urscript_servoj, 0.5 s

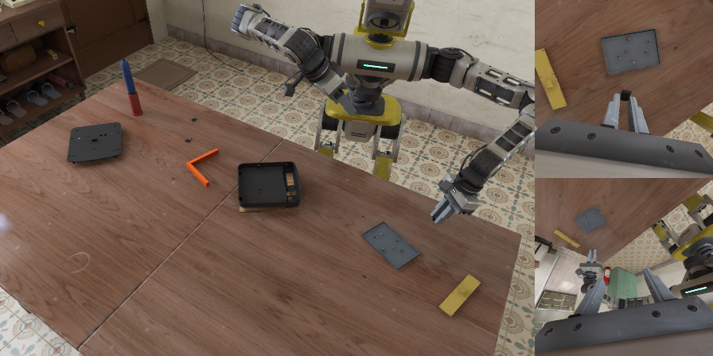R joints 130 35 -111 82 -25 84 -82, 424 -80 1154, -21 57 -79, -83 -53 -16, 67. L joints 94 55 -102 93 -79 66 -31, 497 235 872, 11 -28 -95, -92 -40 1, 15. Torso joints 354. Base. Camera 1328 -82 1748, -70 -15 -70, -22 97 1
servoj([2.2719, 0.6186, -1.9312, 1.4313, -0.4325, 1.4583, -1.4242]) # right
rq_move(100) # right
servoj([1.6398, 0.9514, -1.7835, 1.6265, -1.3745, 1.1522, -0.5403]) # left
rq_move(221) # left
set_torso([0.354])
set_base([0.000, 0.000, 0.0000])

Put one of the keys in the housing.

servoj([2.0378, 0.6945, -2.0107, 1.4326, -0.1350, 1.2792, -1.1567]) # right
rq_move(137) # right
servoj([1.5865, 1.0001, -1.6567, 1.8214, -1.2980, 0.8074, -0.6558]) # left
rq_move(225) # left
set_torso([0.353])
set_base([0.000, 0.000, 0.0004])
